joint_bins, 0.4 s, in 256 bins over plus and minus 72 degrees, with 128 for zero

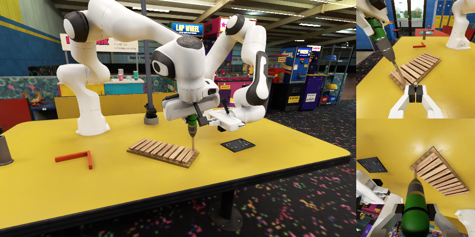R joints 15 37 24 88 10 69 31, 572 67 202, -38 21 -90, -4 -98 -21, 36. L joints -51 32 44 143 70 66 19, 461 206 134, 0 -99 -11, -100 0 0, 2. Camera 1155 -175 401, -91 29 -30, 30 95 1

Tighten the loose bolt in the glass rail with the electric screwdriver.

131 118 125 135 120 124 132 0 128 128 128 128 128 128 128 0
